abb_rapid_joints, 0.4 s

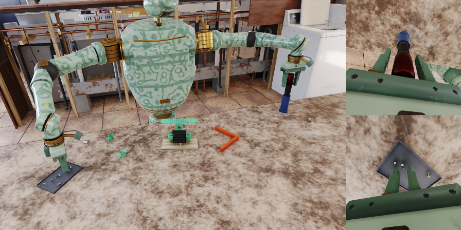R joints 91 66 -102 81 -113 81 -115, 505 -472 792, 0 0 -100, 96 29 0, 18. L joints 118 108 -102 93 124 -116 -155, 294 648 923, -1 0 -100, 1 -100 0, 56. Torso joints 260. Base. Camera 1264 -163 1392, -86 16 -49, 21 98 -5
T_ROB_R: MoveAbsJ [91.4,65.9,-102.4,80.5,-113.5,81.0,-114.8], vmax, fine, tool0;
T_ROB_R: g_MoveTo 17.8;
T_ROB_L: MoveAbsJ [118.1,107.6,-102.2,92.7,123.8,-115.9,-155.2], vmax, fine, tool0;
T_ROB_L: g_MoveTo 55.9;
Set_torso [260.3];
Set_base [0.0,0.0,0.0];

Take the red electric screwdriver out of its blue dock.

T_ROB_R: MoveAbsJ [91.3,65.9,-102.4,80.5,-113.4,81.0,-114.8], vmax, fine, tool0;
T_ROB_L: MoveAbsJ [118.1,107.7,-102.8,92.9,123.2,-115.0,-155.8], vmax, fine, tool0;
Set_base [-0.1,0.0,0.0];
